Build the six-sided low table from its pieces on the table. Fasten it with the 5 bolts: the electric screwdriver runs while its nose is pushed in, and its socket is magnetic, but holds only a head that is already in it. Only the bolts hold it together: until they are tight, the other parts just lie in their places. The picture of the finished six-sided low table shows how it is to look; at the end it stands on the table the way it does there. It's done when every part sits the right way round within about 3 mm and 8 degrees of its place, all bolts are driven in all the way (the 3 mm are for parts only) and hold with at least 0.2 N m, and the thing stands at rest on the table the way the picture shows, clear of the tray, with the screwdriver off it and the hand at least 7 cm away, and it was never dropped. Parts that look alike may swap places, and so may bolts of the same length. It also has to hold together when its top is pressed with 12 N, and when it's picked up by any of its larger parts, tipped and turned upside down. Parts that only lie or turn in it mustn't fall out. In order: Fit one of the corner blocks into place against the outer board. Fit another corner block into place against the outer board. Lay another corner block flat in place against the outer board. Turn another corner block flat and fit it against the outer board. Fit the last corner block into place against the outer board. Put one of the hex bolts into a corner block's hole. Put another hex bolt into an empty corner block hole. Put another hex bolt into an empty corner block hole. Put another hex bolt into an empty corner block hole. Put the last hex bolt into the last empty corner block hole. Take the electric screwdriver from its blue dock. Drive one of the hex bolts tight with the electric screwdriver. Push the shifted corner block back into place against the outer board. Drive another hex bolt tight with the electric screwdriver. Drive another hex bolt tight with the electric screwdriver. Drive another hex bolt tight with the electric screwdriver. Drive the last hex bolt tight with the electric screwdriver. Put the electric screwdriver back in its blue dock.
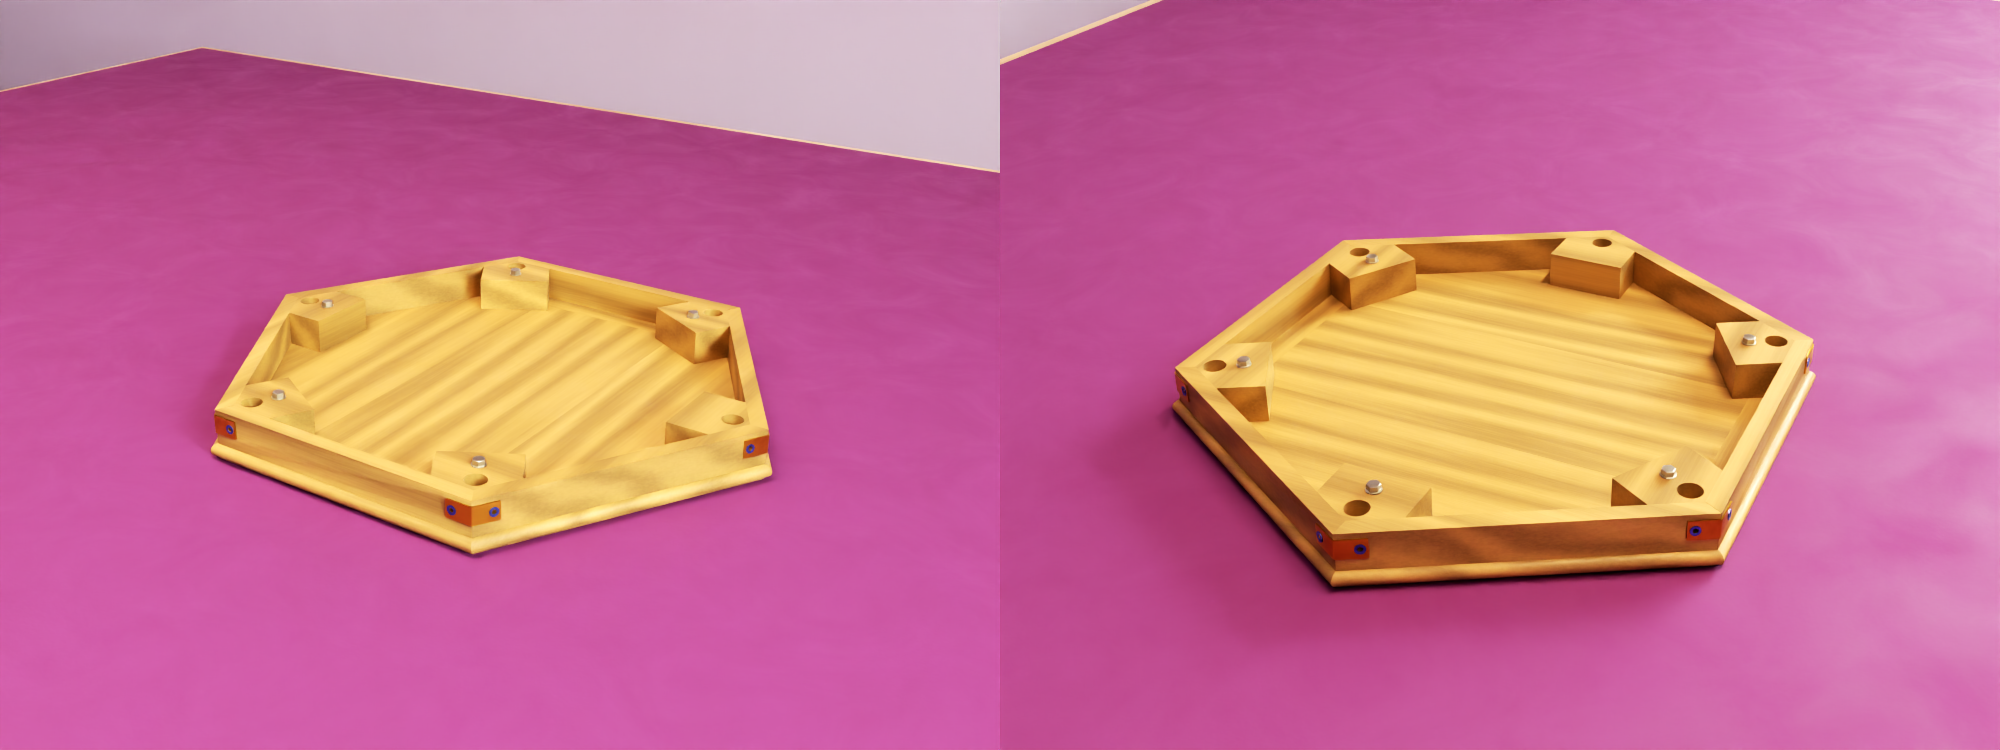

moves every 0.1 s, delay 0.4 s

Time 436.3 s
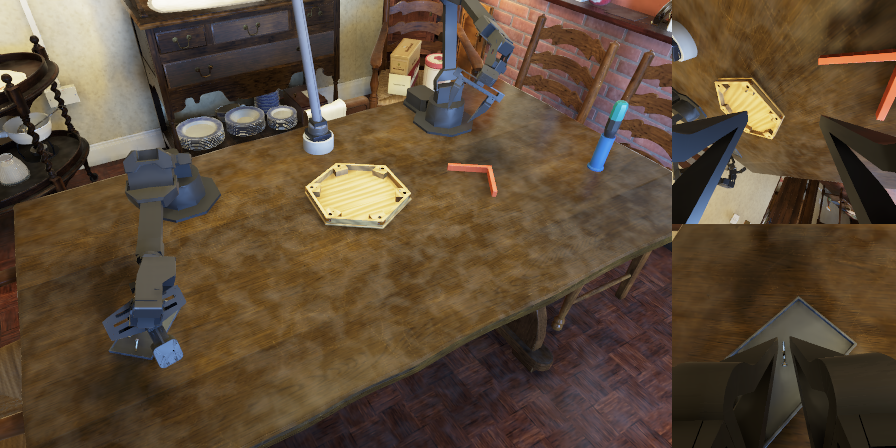C541 R400701413456573553577501564011 L591667561454587481586537463065

hold
hold
hold
hold
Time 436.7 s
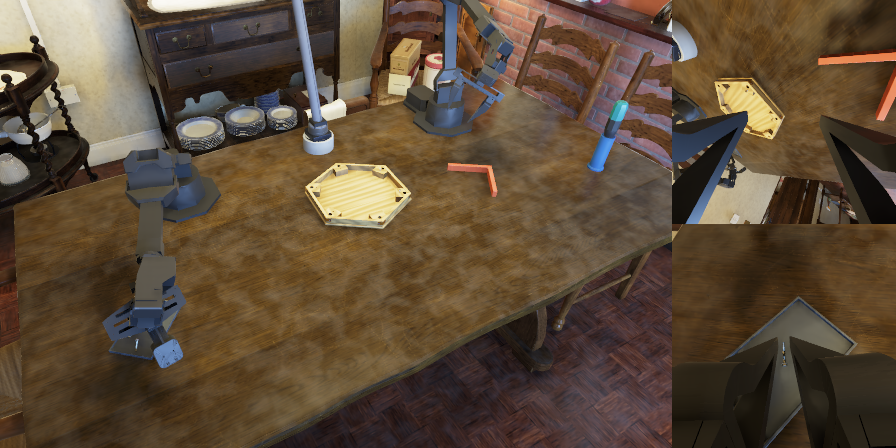C541 R400701413456573553577501564011 L591667561454587481586537463065

hold
hold
hold
hold
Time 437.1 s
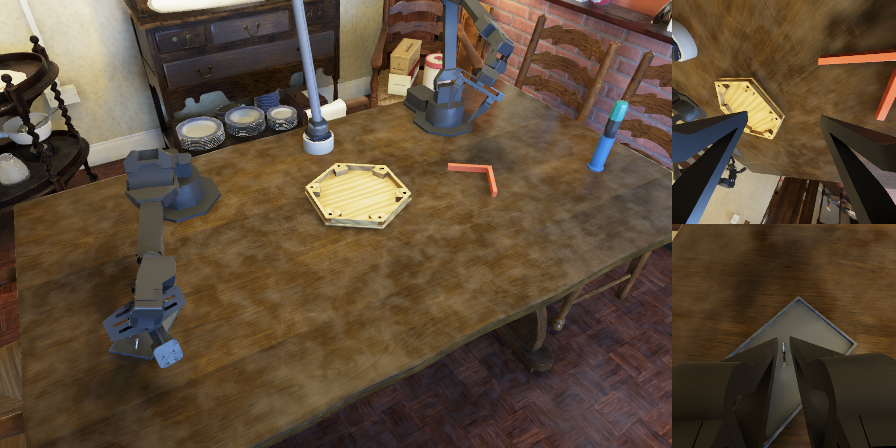C541 R400701413456573553577501564011 L591667561454587481586537463065

hold
hold
hold
hold
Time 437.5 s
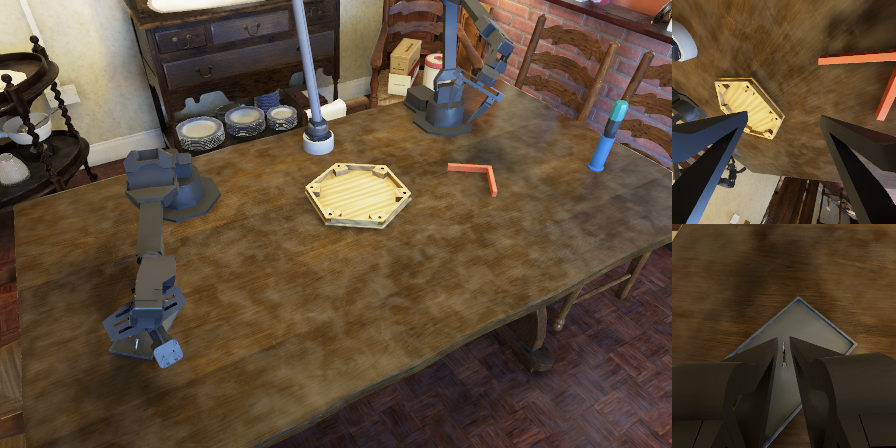C541 R400701413456573553577500564011 L591667561454587481586537463065

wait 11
R499497499
R500503499499501500500
R501509499
R501515500
R500517500500501500500
R500515500
R499511500
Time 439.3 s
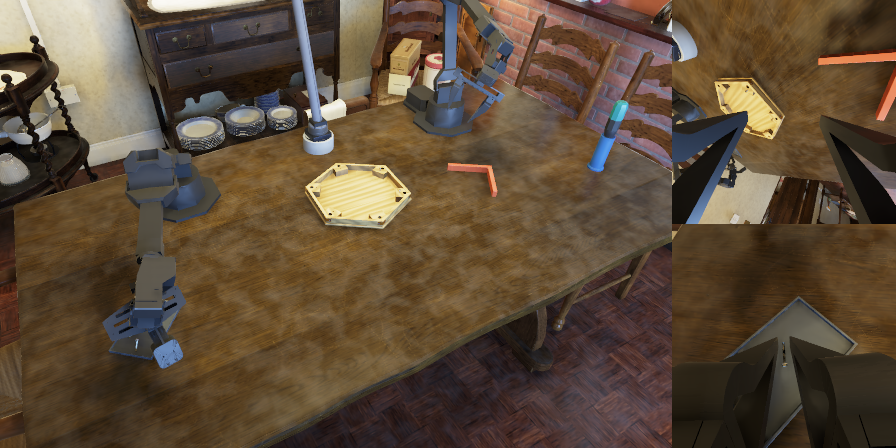C541 R400702413456572553577501564011 L591667561454587481586537463065

R499506500
R499502500499500500489
hold
hold
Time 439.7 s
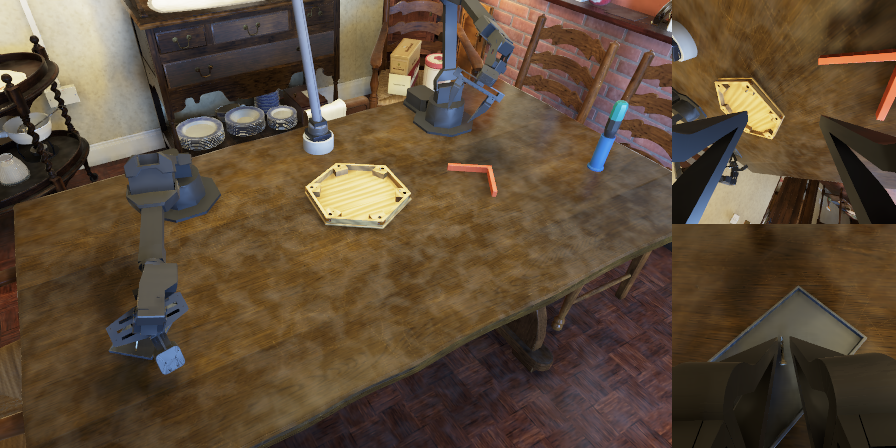C541 R400707413456572553577500563011 L591667561454587481586537463065

hold
hold
hold
hold
